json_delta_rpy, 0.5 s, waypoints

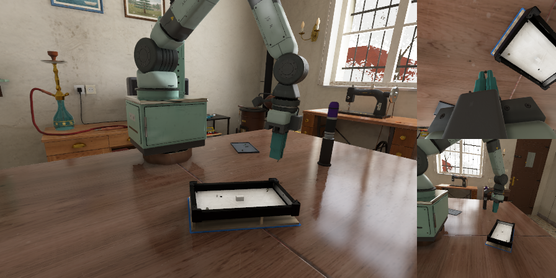R 417 150 111, -6 -2 -100, 30 -95 0, 6. Camera 793 -322 307, -81 53 -27, 54 84 2

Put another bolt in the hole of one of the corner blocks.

{"arm": {"position": {"x": 93.8, "y": -61.3, "z": -14.0}, "rotation": {"roll": 6.3, "pitch": -19.5, "yaw": -25.7}, "grip": 0.04}}
